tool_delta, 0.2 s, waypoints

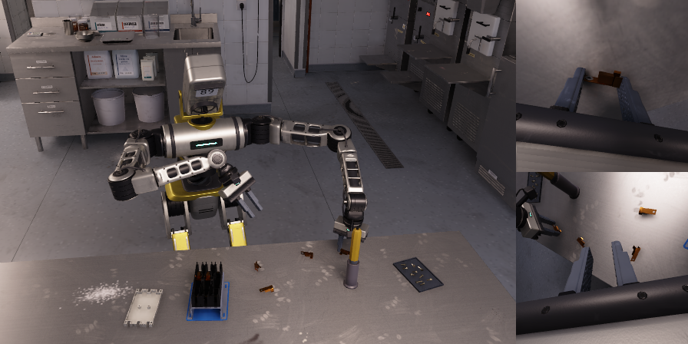R -11 871 1296, 59 77 -26, -70 32 -64, 26. L 316 1087 1365, -5 100 3, -88 -6 47, 43. Base. Camera 1864, 0 49 87, 100 0 0

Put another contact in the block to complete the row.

R500500500 L500500500500500500490 B500500500
